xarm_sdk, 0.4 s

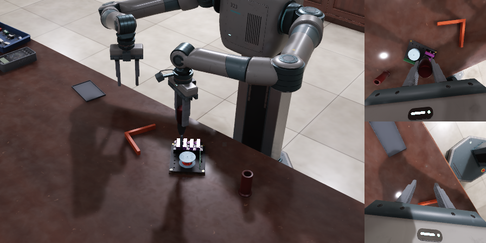R 504 -301 139, 0 0 -100, -70 72 0, 60. L 594 57 172, 0 1 -100, -36 -93 -1, 37. Base. Camera 1709 943 1217, -63 -50 -60, -63 77 2
right.set_servo_cartesian([504.4, -300.6, 139.2, -179.9, 0.0, -135.7])
right.set_gripper_position(401)
left.set_servo_cartesian([593.5, 57.3, 172.0, -179.7, 0.0, -20.8])
left.set_gripper_position(248)
base.move(0.0, 0.0, 0.0)

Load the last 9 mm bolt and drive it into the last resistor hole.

right.set_servo_cartesian([504.7, -300.6, 139.1, -179.9, -0.1, -135.7])
left.set_servo_cartesian([593.6, 57.2, 166.5, -180.3, 0.1, -20.8])
left.set_gripper_position(183)
base.move(0.0, -0.1, 0.0)
